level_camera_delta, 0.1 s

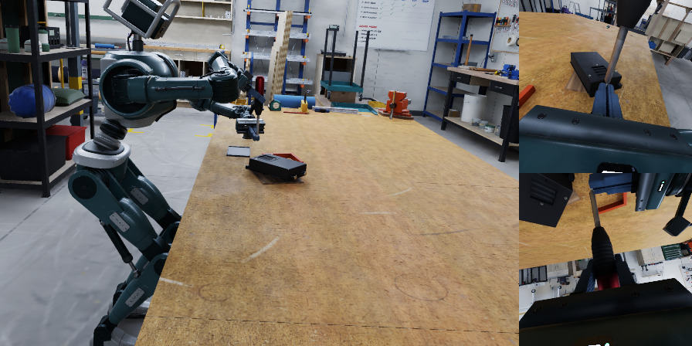R 21 256 1751, 78 61 14, -19 0 98, 33. L 12 407 1761, 27 25 -93, -96 0 -27, 2. Base. Camera 511, 2 30 95, 100 -6 0

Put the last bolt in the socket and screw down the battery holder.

R500506500500500500467 L500498500499500500498 B500500500
